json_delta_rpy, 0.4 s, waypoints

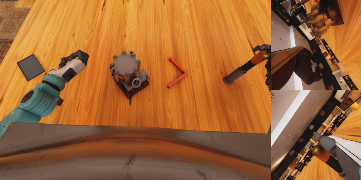R 467 -438 195, 48 87 13, 87 -48 3, 0, tips 65 95 79, 23 80 105, 4 84 111. L 440 257 191, 91 35 -22, -39 91 -13, 8, tips 18 -30 107, 18 -64 108, 7 -43 74. Base. Head 3 66. Camera 122 3 593, 40 2 -92, 4 -100 0

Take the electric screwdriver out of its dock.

{"right": {"position": {"x": -6.1, "y": 18.2, "z": 0.4}, "rotation": {"roll": 0.0, "pitch": -0.1, "yaw": 0.0}, "thumb": {"thumb_x": 0.3, "thumb_y": 0.5, "thumb_z": 0.5}, "index": {"index_x": -0.1, "index_y": 0.1, "index_z": 0.3}, "middle": {"middle_x": 0.0, "middle_y": 0.1, "middle_z": -0.1}}, "left": {"rotation": {"roll": 0.0, "pitch": -0.1, "yaw": 0.2}, "thumb": {"thumb_x": 0.0, "thumb_y": 0.3, "thumb_z": -0.8}, "index": {"index_x": 0.0, "index_y": 0.1, "index_z": -0.1}, "middle": {"middle_x": 0.0, "middle_y": -0.1, "middle_z": 0.2}}}
